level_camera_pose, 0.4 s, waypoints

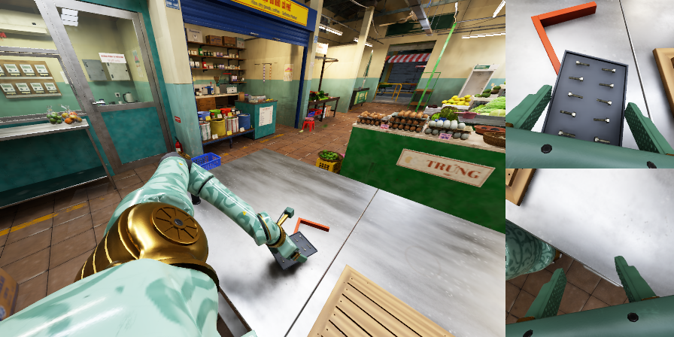R 443 454 -229, 1 98 21, 100 0 -5, 64. L 141 527 389, 57 77 29, 45 0 -89, 96. Base. Head 63 29. Camera 587, 0 48 88, 100 0 0
R611614193501598521600500495064 L535632347557577529545500411096 B500500500 E500500

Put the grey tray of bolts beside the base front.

R611613193501598521600500495064 L535631347557577530545500411086 B512470534 E499500
